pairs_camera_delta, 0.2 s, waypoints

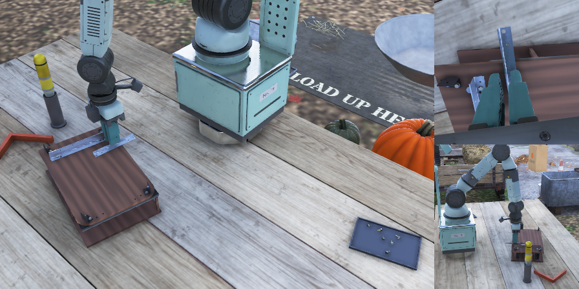R -274 -19 1198, 2 75 66, 65 49 -58, 12. Camera 871, -1 -75 -66

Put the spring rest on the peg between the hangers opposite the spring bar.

position x=+0 y=+8 z=+7 rotation rx=+0.3 ry=+1.2 rz=+1.1
